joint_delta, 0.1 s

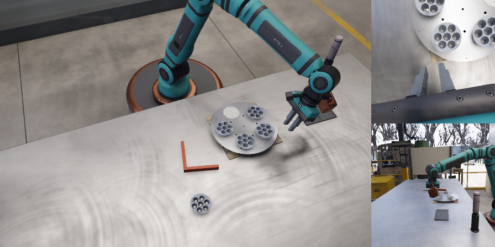R joints -45 17 90 -18 81 -61, 623 471 97, 13 -31 -94, -93 -36 -1, 23. Base. Camera 1384 87 1046, -63 -1 -78, -2 100 0

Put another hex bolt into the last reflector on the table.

R474493515477470425500 B500500500
